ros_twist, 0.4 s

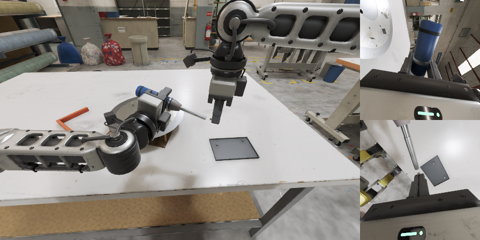R 416 -122 167, 0 0 -100, 93 -38 0, 2. L 491 9 192, 93 -37 -1, -8 -23 97, 34. Base. Head -4 38. Camera 126 -6 394, 78 -6 -62, -7 -100 0

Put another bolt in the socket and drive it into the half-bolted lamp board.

right_twist: {linear: {x: 0.007, y: 0.024, z: 0.001}, angular: {x: 0.00, y: 0.00, z: 0.00}}
right_gripper: {position: 0.000}
left_twist: {linear: {x: 0.000, y: 0.000, z: 0.000}, angular: {x: 0.00, y: 0.00, z: 0.00}}
left_gripper: {position: 0.000}
cmd_vel: {linear: {x: 0.000, y: 0.000}, angular: {z: 0.000}}
head: {pan: 0.00, tilt: 0.00}
